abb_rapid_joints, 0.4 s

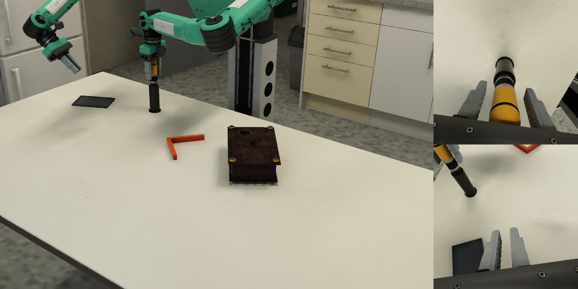R joints 67 56 -81 79 -54 79 -97, 584 -312 188, -25 67 -70, 94 35 0, 14. L joints 72 2 -98 106 70 -86 25, 375 -124 151, 1 -3 -100, -99 -17 0, 55. Torso joints 711. Base. Camera 1821 1258 860, -71 -53 -45, -60 80 1
T_ROB_R: MoveAbsJ [67.3,56.3,-81.4,79.1,-54.5,79.1,-97.1], vmax, fine, tool0;
T_ROB_R: g_MoveTo 13.7;
T_ROB_L: MoveAbsJ [72.3,2.1,-97.8,105.8,69.8,-85.7,25.5], vmax, fine, tool0;
T_ROB_L: g_MoveTo 54.7;
Set_torso [711.2];
Set_base [0.0,0.0,0.0];

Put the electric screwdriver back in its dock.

T_ROB_L: MoveAbsJ [72.4,2.2,-97.7,106.1,70.0,-85.8,25.6], vmax, fine, tool0;
Set_base [0.0,-0.1,0.0];
